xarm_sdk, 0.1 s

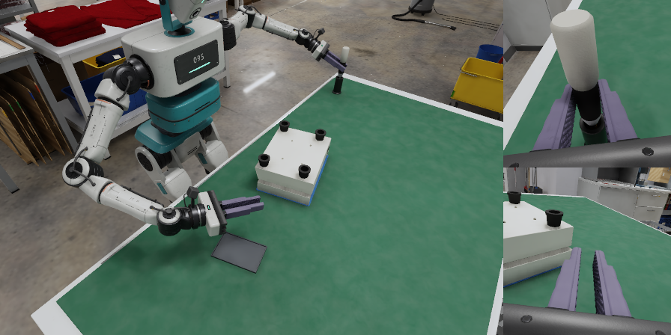R 565 -211 134, 50 85 -14, 86 -51 0, 17. L 372 765 143, 86 22 -45, 25 -97 0, 29. Base. Camera 916 -694 840, -45 58 -68, 79 61 0
right.set_servo_cartesian([565.1, -211.1, 133.6, -179.1, -82.0, 58.6])
right.set_gripper_position(110)
left.set_servo_cartesian([372.0, 764.8, 143.0, 179.9, -63.0, 14.4])
left.set_gripper_position(194)
base.move(0.0, 0.0, 0.0)

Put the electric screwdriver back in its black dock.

right.set_servo_cartesian([565.0, -211.4, 133.6, -179.1, -82.0, 58.5])
left.set_servo_cartesian([372.0, 764.8, 136.0, 179.9, -63.0, 14.4])
left.set_gripper_position(0)
